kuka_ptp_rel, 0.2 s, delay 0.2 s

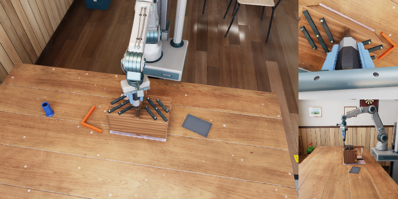R joints -12 20 -8 92 3 68 -30, 560 51 1085, 0 -1 -100, 55 -84 1, 34. Torso joints 507. Base. Camera 1179 246 1937, -59 -13 -80, -22 98 0

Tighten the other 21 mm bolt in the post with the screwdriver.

GRIP(24.2)
